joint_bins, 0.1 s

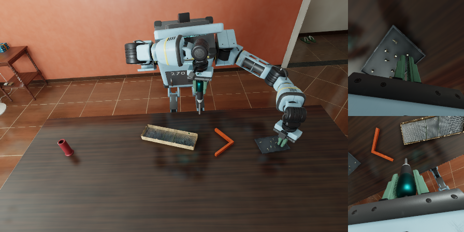R joints 152 2 -92 80 -61 95 94, 459 58 295, 1 0 -100, -27 -96 0, 34. L joints 100 52 -63 67 -106 92 138, 597 470 23, 0 0 -100, 80 60 0, 7. Torso joints 327. Base. Camera 1240 -22 887, -72 -5 -69, 0 100 -8

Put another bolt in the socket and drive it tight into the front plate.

128 128 128 128 128 128 128 46 127 128 128 128 128 127 128 20 128 128 128 128
